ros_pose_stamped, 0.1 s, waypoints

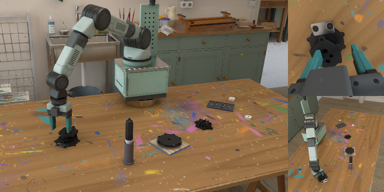R 306 -491 63, 0 1 -100, -60 -80 -1, 68. Camera 1626 -619 775, -86 34 -39, 35 94 4
pose: {position: {x: 0.3061, y: -0.4908, z: 0.0626}, orientation: {x: -0.948, y: 0.318, z: -0.001, w: 0.006}}
gripper: {position: 0.0676}

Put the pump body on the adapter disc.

pose: {position: {x: 0.3083, y: -0.4847, z: 0.0797}, orientation: {x: -0.949, y: 0.317, z: 0.000, w: 0.001}}
gripper: {position: 0.0838}
